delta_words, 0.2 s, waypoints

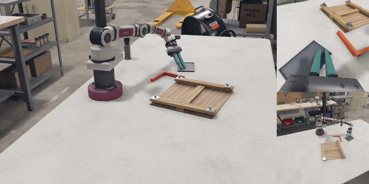R 230 638 1742, 34 65 -68, -90 0 -45, 12. Camera 1419, -1 41 91, 100 4 0

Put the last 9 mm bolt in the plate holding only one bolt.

R down 3
